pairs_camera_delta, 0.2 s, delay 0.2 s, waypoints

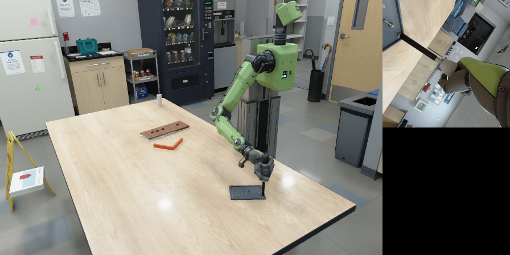R 279 192 1131, -28 44 -86, 96 10 -27, 0, tips 35 63 103, 20 37 69, 5 36 69, -9 32 63. Base. Camera 778, -4 -92 -40

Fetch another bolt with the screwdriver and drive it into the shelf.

position x=-10 y=-1 z=-7 rotation rx=-0.1 ry=-0.2 rz=-0.2 thumb thumb_x=-1 thumb_y=+2 thumb_z=-1 index index_x=+1 index_y=+8 index_z=-13 middle middle_x=+0 middle_y=+10 middle_z=-11 ring ring_x=-1 ring_y=+11 ring_z=-10
